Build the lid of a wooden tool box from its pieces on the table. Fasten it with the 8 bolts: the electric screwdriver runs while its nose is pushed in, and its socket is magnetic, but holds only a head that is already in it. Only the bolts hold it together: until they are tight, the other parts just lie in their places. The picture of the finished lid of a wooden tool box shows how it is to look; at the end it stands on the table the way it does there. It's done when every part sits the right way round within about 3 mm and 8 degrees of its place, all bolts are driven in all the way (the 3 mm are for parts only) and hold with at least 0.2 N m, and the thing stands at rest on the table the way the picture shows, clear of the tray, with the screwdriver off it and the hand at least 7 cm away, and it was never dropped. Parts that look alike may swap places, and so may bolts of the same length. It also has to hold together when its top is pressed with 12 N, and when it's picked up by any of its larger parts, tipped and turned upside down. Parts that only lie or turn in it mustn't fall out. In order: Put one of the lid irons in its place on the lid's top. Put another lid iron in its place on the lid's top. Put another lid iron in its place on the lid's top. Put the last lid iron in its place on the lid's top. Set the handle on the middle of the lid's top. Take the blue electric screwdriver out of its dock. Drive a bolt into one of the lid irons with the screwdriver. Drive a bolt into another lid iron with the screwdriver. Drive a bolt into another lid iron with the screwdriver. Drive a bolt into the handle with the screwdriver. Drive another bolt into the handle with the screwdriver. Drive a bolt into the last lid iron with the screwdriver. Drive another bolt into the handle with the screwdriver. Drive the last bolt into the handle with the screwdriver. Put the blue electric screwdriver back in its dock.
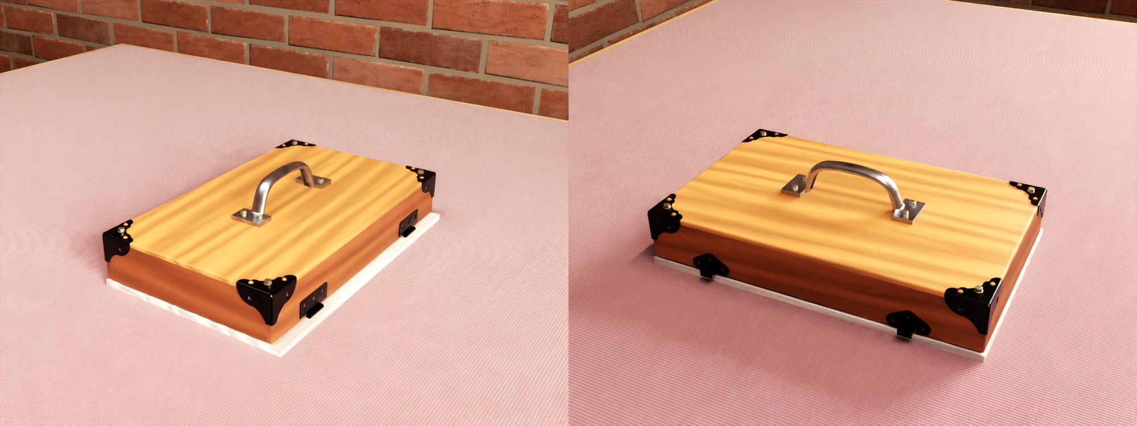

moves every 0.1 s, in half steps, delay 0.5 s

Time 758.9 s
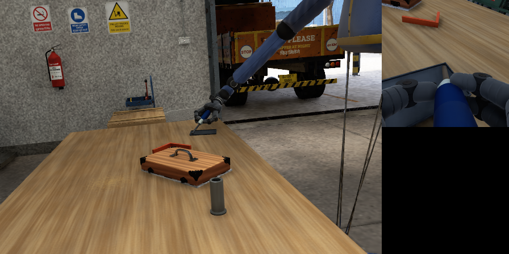C513 R506603716441546433422489561016t500480657i515515658m485522659e638483738

hold
hold
hold
hold
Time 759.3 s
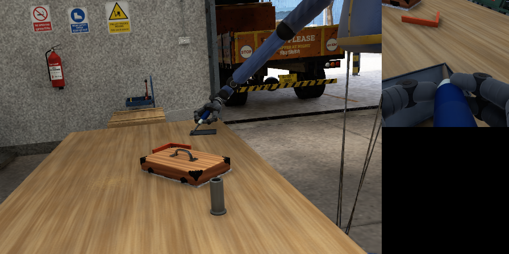C513 R505603715441546433422489561016t500480657i515515658m485522659e638483737

Ri500496499
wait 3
R501494498499502496500
R500494498491510486500e488502494
R500494498482516473500
R500494498478520468500
R500494498478520468500
R500494498476522469500
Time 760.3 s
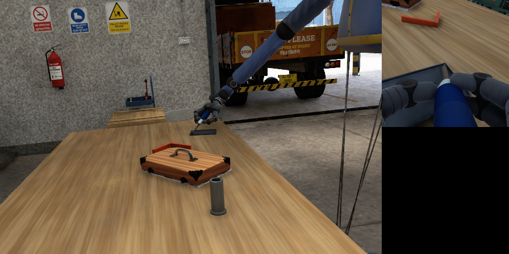C513 R505603715441546434422489561016t500480657i515515658m485522659e638483737

R500494498477520470500
R501494498487512480500
hold
hold
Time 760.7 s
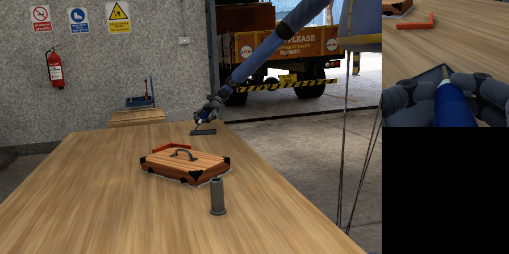C513 R505603715442548434428509569016t500480657i515515658m485522659e638482737

hold
hold
hold
hold
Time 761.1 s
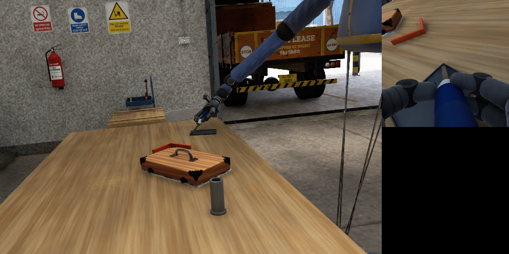C513 R505603715443549434442533575016t500480657i515515659m485522659e638484737

hold
hold
hold
hold
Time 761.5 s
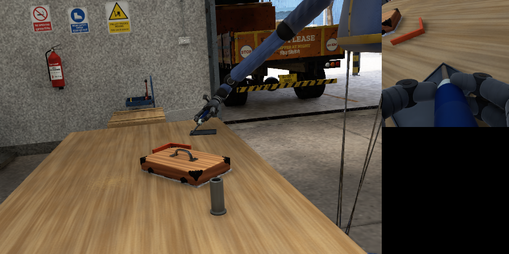C513 R505603715443549434442533575016t500480657i515515659m485522659e638483737

R501496498503498503500
R501496498511490514500
R503496497520482526500
R504496499526480531500
